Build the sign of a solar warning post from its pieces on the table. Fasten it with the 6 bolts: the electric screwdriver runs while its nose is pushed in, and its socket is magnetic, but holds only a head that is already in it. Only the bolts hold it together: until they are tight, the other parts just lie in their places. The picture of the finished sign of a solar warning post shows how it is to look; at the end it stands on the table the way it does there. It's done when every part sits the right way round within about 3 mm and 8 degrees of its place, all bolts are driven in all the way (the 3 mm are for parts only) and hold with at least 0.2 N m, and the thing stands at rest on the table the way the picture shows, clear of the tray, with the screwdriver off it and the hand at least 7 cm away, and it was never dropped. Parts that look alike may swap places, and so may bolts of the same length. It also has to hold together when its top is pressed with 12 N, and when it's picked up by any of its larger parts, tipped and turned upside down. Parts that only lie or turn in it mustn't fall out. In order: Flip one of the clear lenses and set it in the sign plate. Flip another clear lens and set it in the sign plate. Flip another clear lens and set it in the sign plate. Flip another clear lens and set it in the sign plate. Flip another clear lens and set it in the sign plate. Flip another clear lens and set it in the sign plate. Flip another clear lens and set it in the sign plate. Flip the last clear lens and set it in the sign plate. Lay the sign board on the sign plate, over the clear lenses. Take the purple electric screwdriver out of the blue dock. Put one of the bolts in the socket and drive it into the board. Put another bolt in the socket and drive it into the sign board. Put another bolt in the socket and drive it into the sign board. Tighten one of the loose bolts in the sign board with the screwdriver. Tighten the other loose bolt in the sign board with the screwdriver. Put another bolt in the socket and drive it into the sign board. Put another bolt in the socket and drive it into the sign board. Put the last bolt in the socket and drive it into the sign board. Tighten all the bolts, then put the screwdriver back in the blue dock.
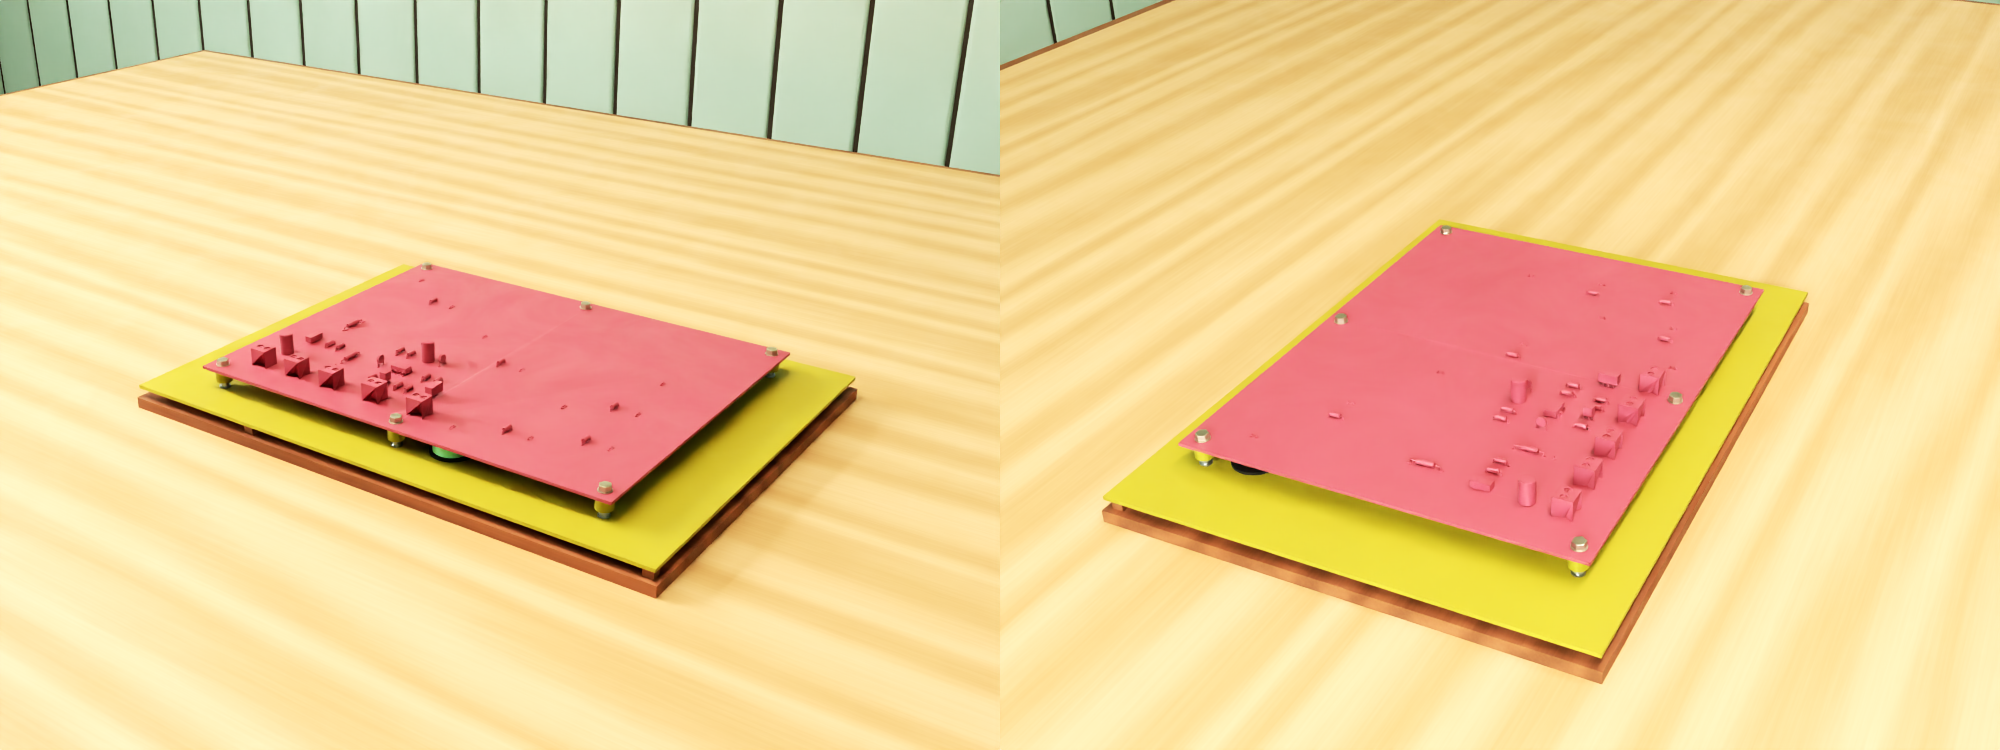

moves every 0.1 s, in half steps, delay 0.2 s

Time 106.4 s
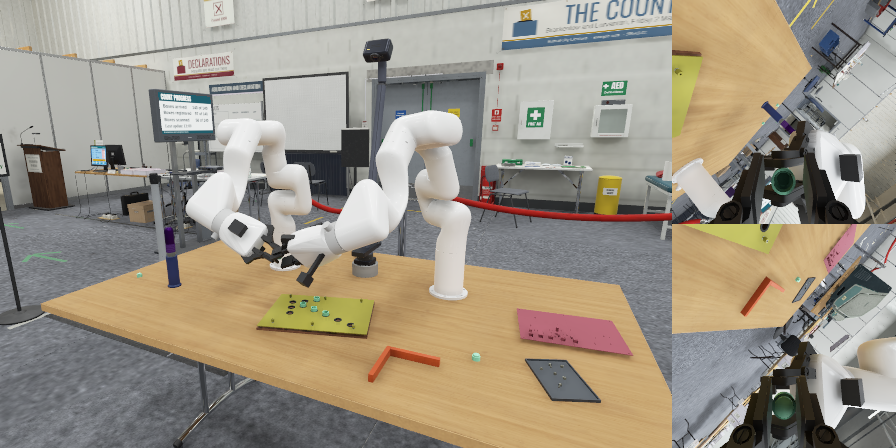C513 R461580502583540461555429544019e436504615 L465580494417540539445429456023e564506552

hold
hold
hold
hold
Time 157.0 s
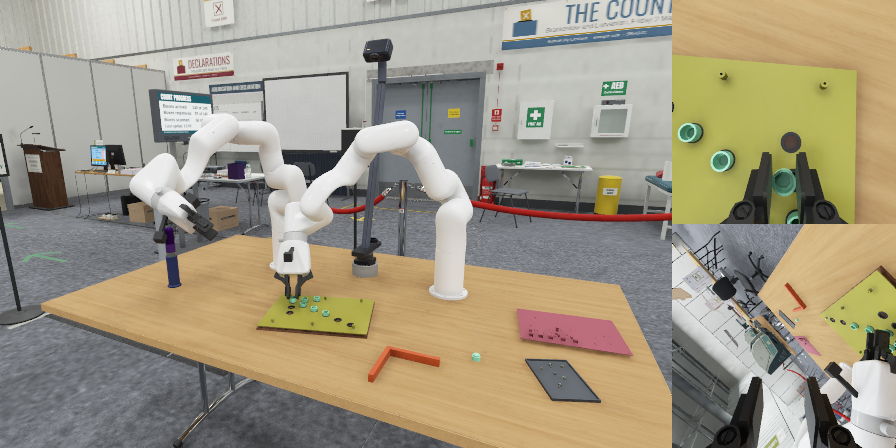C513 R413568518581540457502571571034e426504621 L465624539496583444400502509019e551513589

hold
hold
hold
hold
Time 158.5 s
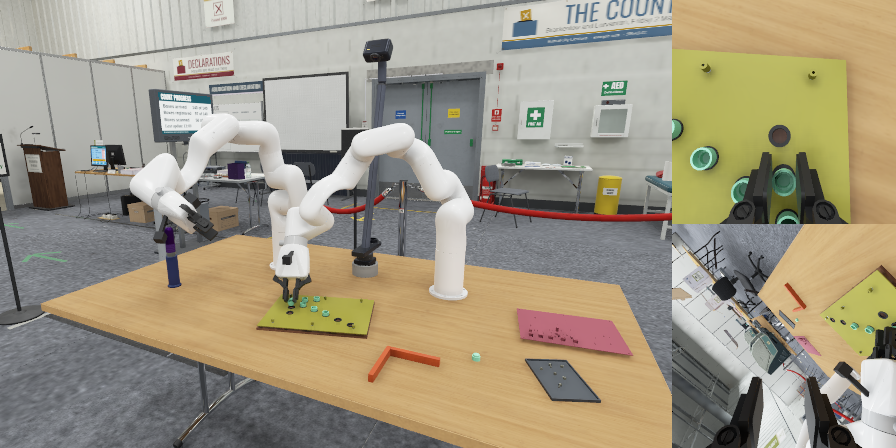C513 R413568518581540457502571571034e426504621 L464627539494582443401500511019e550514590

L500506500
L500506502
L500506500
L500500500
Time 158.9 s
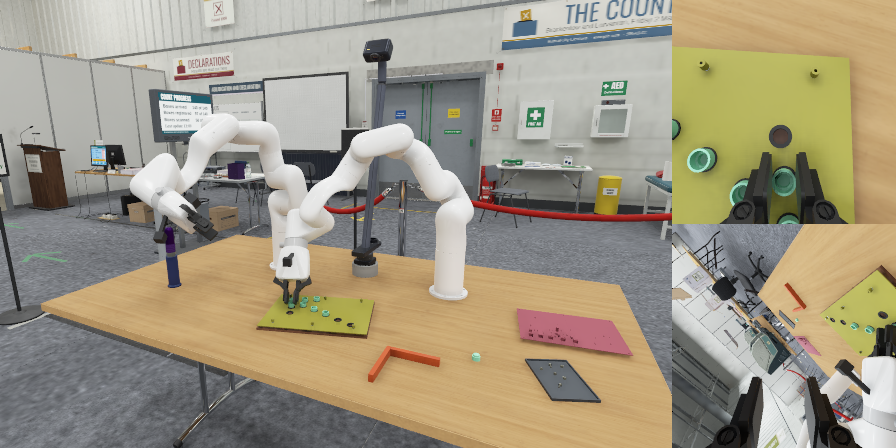C513 R413568518581540457502571571034e426504621 L464628539494582443401500511019e549515590

hold
hold
hold
hold
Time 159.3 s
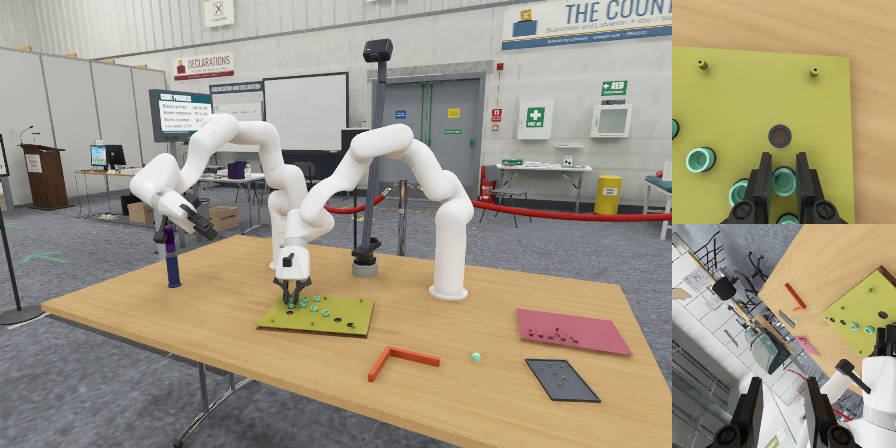C513 R413568518581540457502571571034e426504621 L464628539494582443401500511019e549515590

hold
hold
L500500500500500500515
L500500500500500500505
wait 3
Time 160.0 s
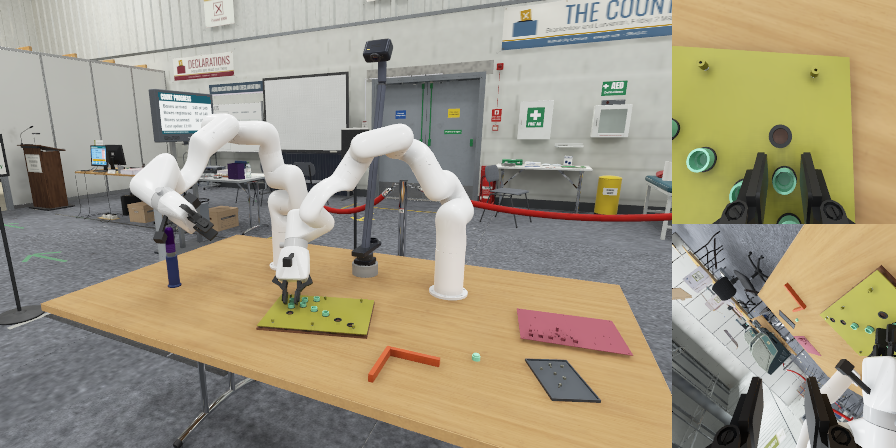C513 R413568518581540457502571571034e426504621 L464628539494582443401500511026e549515590

hold
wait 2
L500496500
L500488500
L500478500
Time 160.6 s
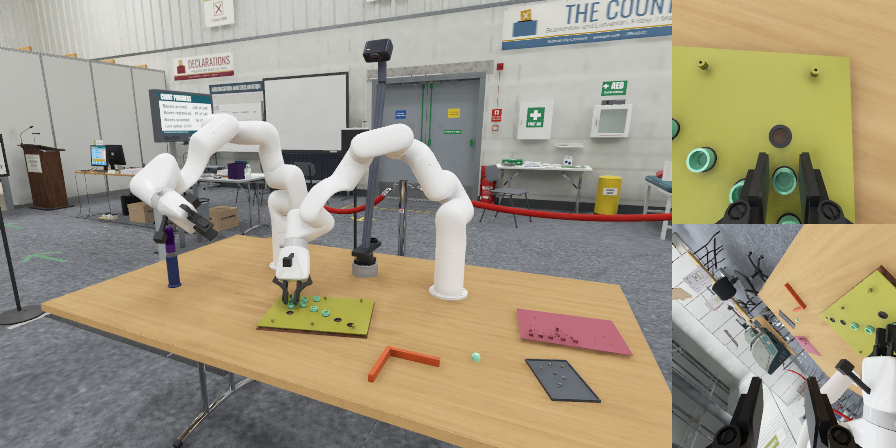C513 R413568518581540457502571571034e426504621 L464628539494582443401500511024e549515590

L500474500
L500476500
L498486498
hold
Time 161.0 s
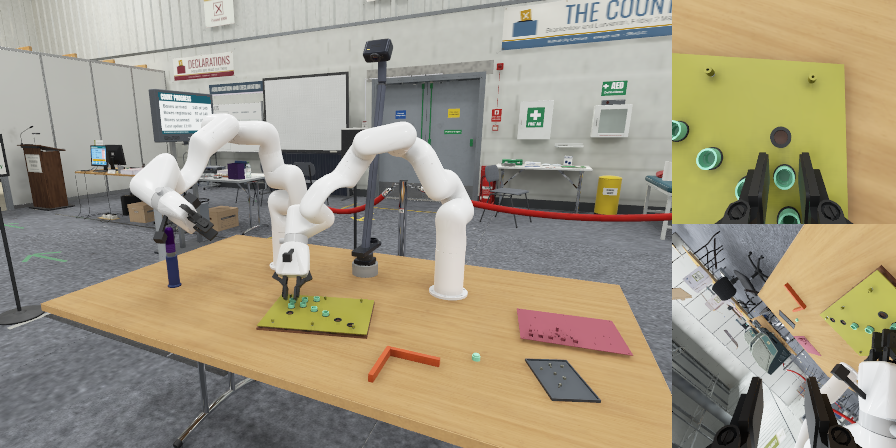C513 R413568518581540457502571571034e426504621 L464624539494582443401500511024e552512589

L500498500
hold
hold
hold
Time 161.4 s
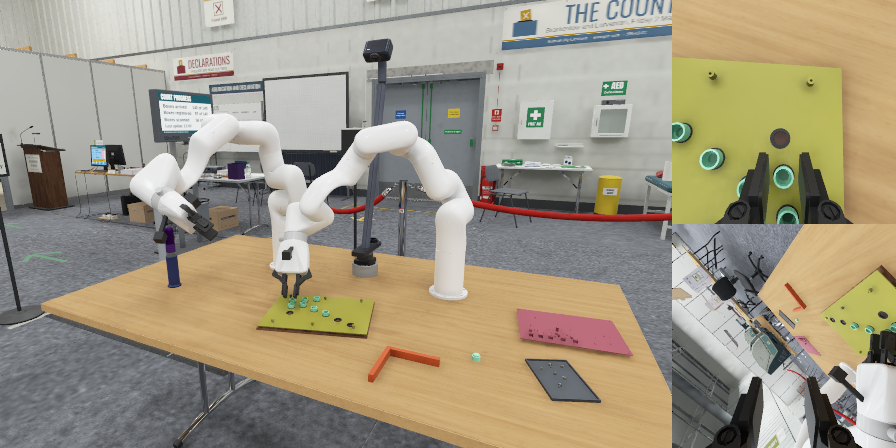C513 R413568518581540457502571571034e426504621 L464623539494582443401500511024e552512589

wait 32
R506502497 L502496498
R515504493 L506492497500498502510
R534508484 L517486491502492502500
R549510475 L529484483504488501500
R567512466 L547476467507480503500
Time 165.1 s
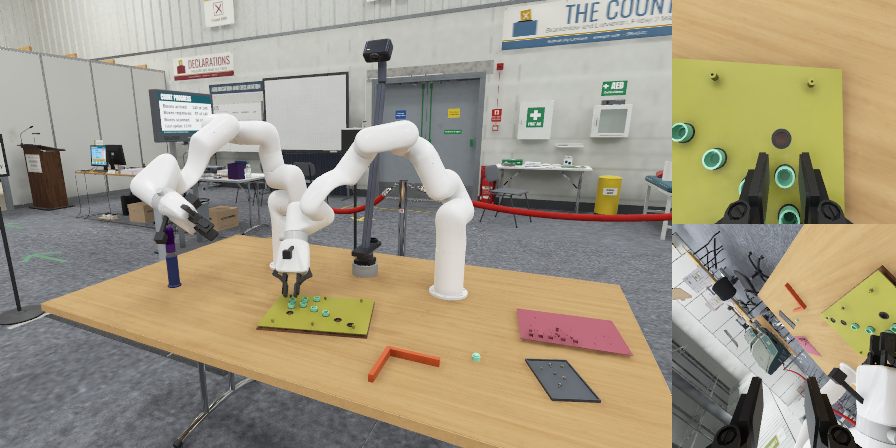C513 R415568517581540457502571571034e427504621 L465622539494582443400499510024e553511588

R580510458 L564472458509474503500
R591512454 L575472452511468504500
R591514452 L584476449513462504500
R592520456 L592482443513458502500
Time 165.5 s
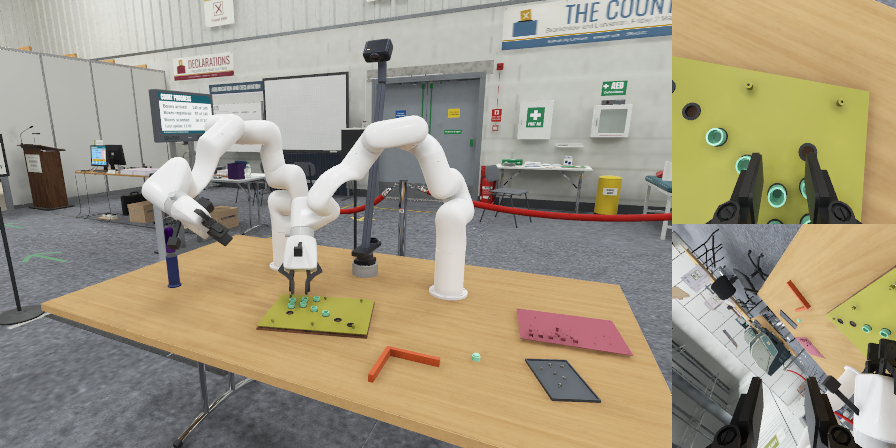C513 R431571509581540458502571571034e431504620 L477616531501585448400497492034e561505582

R589528460 L592486445511460502500
R573532467 L592490445508460501500
R564532471 L596490443508458501500
R543528476 L598494442508458501500
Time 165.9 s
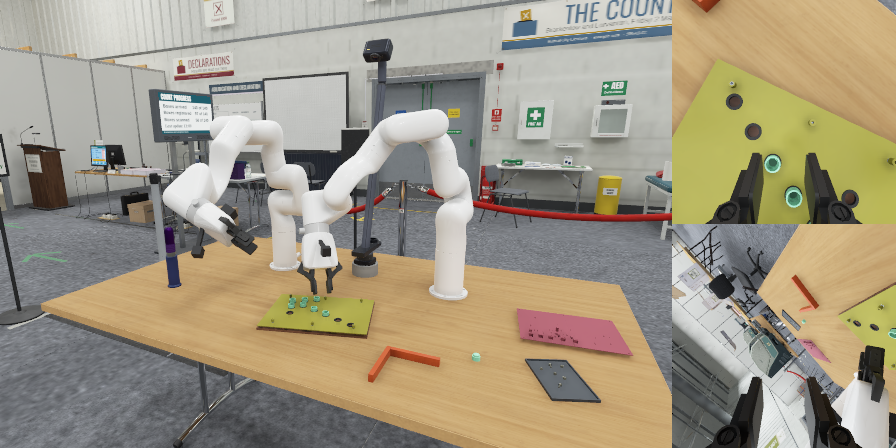C513 R449576501581540458502571571034e434504616 L496613520513589457407496464034e572500573

R526518483 L597498441506458499500
R513508492 L597500441506458497500
L593498441506458497500
L597500441503458495500
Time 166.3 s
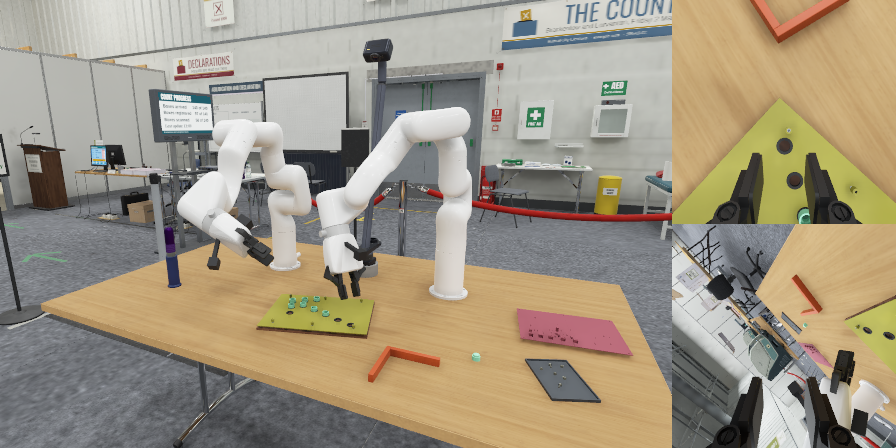C513 R456580497581541457502571571034e434506613 L516612508524591467421499438034e581498567

R498500500 L596500443501460494500
L596502445501460494500
L595502441501458494500
L593506441499458492500
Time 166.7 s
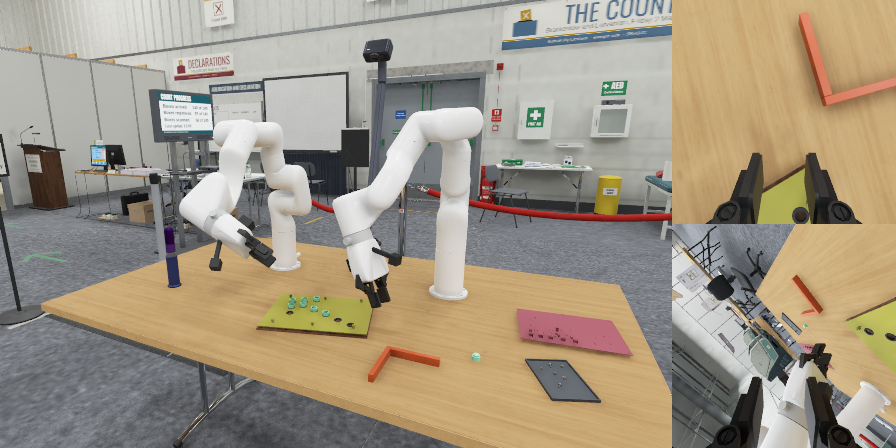C513 R456580497581541457502571571034e434506613 L533612498534591476440502420034e585498564

L586510445497460492500e448508507
L590520444496458490500
L584526449496460490500
L584534449496462489500
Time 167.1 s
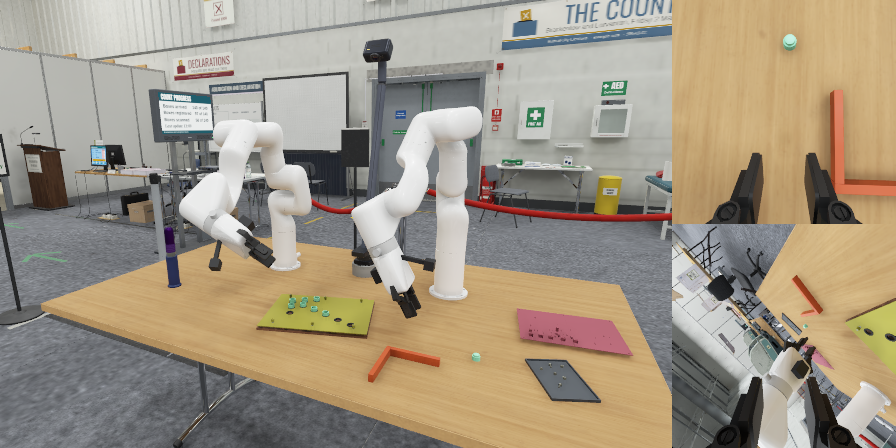C513 R456580497581541457502571571034e434506613 L552614486544589488466504406034e575500564

L584540449494464489500
L573538455494468489500
L560532461494472491500
L542524470497480494500
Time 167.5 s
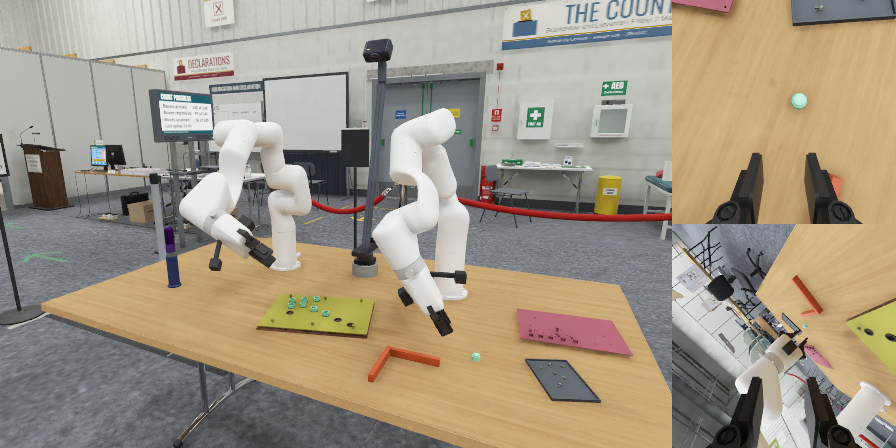C513 R456580497581541457502571571034e434506613 L569621476553585498493503400034e557508559

L529516481497488496500
L516506489498494498500
hold
L500500500
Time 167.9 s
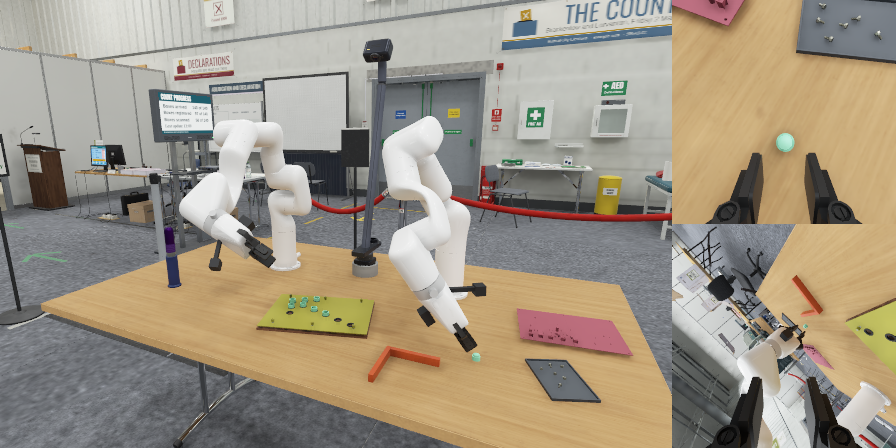C513 R456580497581541457502571571034e434506613 L578626470557582504506500400034e551513554

hold
hold
L500500500
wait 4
L502502500
L509504503
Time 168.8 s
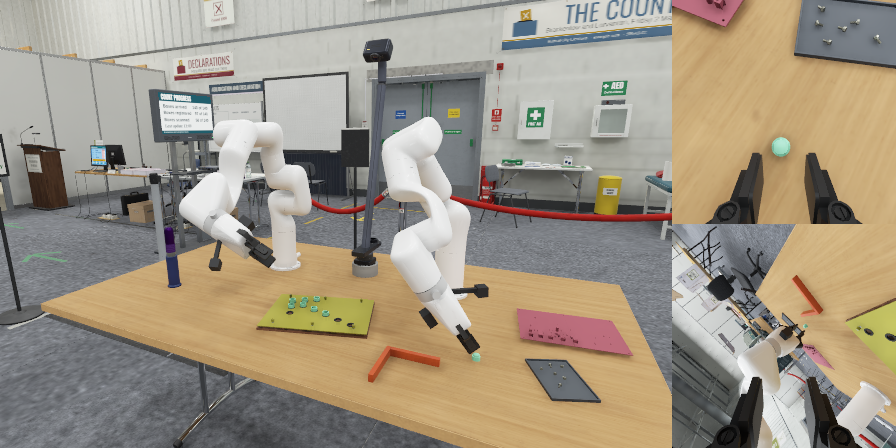C513 R456580497581541457502571571034e434506613 L578626470557582504507500400034e552513554

L517508505
L525512506
L527518503
L525524504
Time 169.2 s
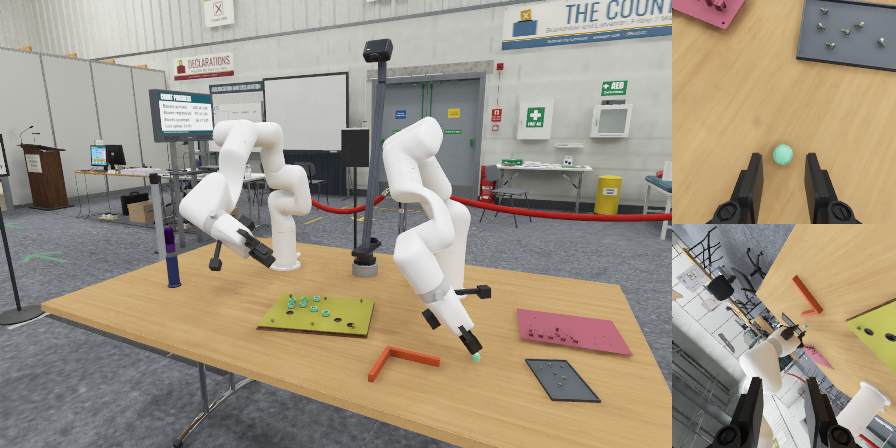C513 R456580497581541457502571571034e434506613 L582628471557582504507500400034e552513553

L514526502
L506518499
L506512501
hold
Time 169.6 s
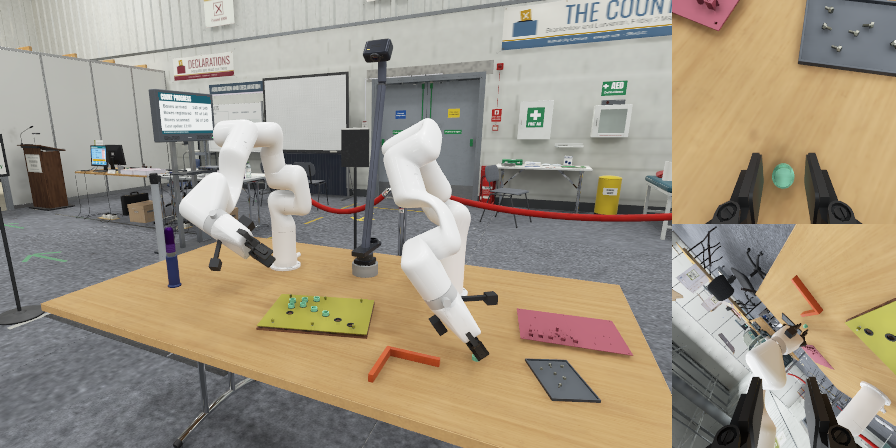C513 R456580497581541457502571571034e434506613 L585632471557582504507500400034e550515551

hold
hold
L498500500500500500476
hold
hold
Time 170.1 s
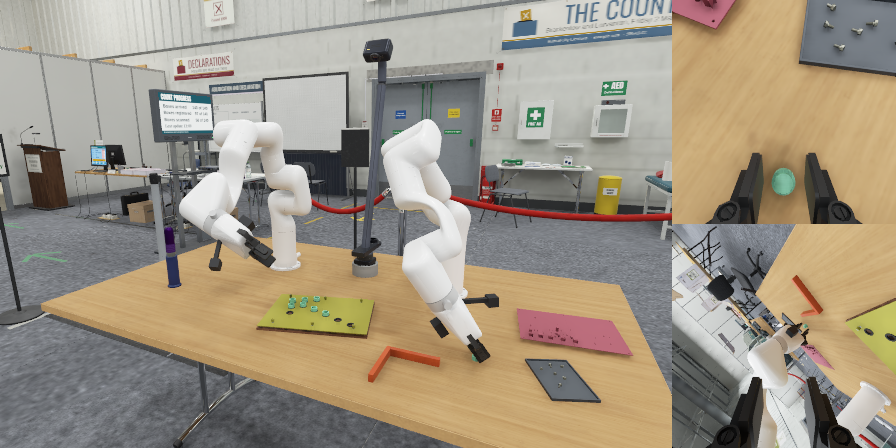C513 R456580497581541457502571571034e434506613 L585633471557582504507500400034e550515551

hold
hold
hold
hold
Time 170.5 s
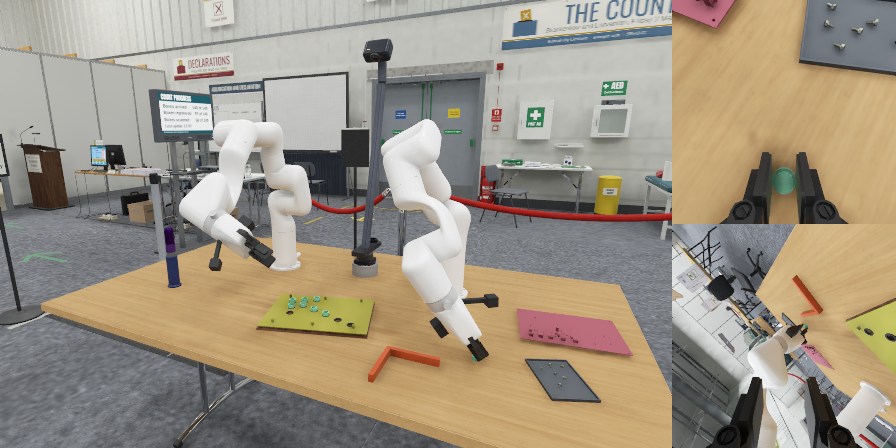C513 R456580497581541457502571571034e434506613 L585633471557582504507500400019e550515551

hold
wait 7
L500496500
L500490500
L498480500
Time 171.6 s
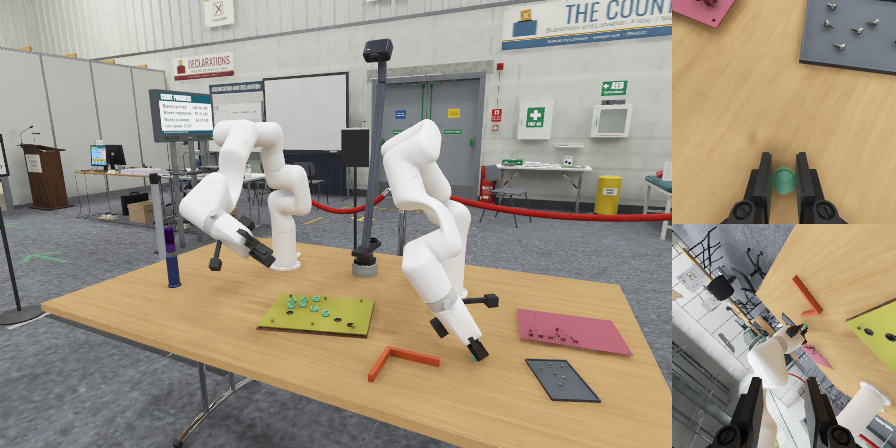C513 R456580497581541457502571571034e434506613 L585632471557582504507500400019e550515551

L494472501500500502500
L480462503503498508500
L465456508506494513500
L443448512508492521500
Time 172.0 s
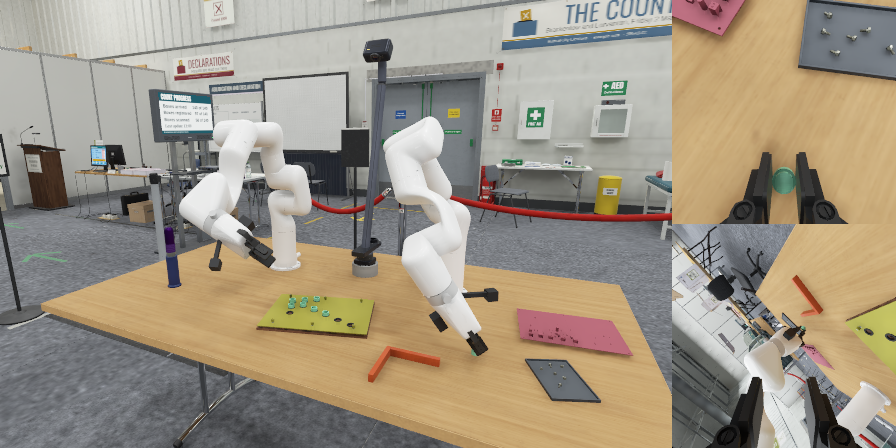C513 R456580497581540457502571571034e434506613 L582626472554584505507502400019e554512553

L430450518511490527500
L414450519512488532500
L406456522514486536500
L401458523515486538500
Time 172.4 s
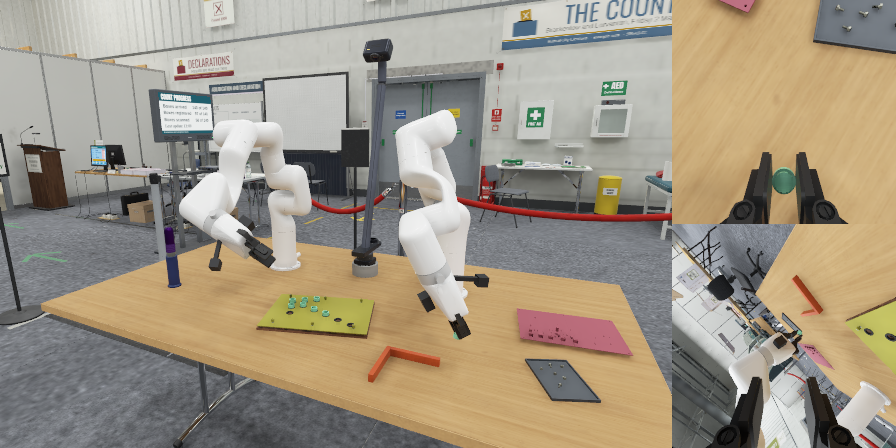C513 R456580497581540457502571571034e434506613 L570617475539591513512508401019e564505556

L403462525517486540500
L399462524517486540500
L397462524517486540500
L395464524515486540500
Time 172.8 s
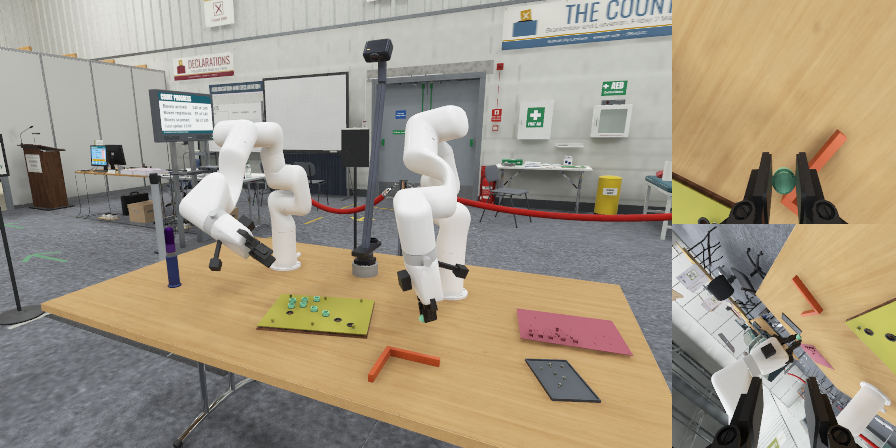C513 R456580497581541457502571571034e434506613 L550609480513596525518522404019e570503556

L396466522515484540500
L394468522515484542500
L393468525517486542500
L399468524517486540500
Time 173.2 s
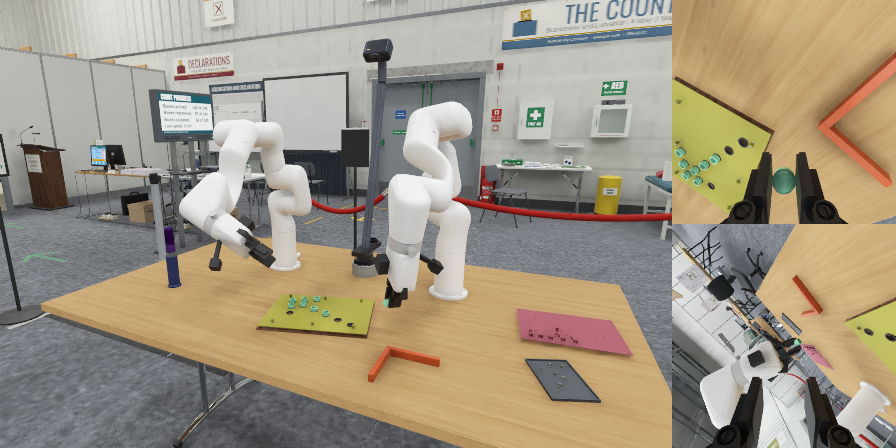C513 R456580497581541457502571571034e434506613 L529602484484593534519537409019e572502556

L394464522515486540500
L394464522515486540500
L396462522515486540500
L396462522517486540500
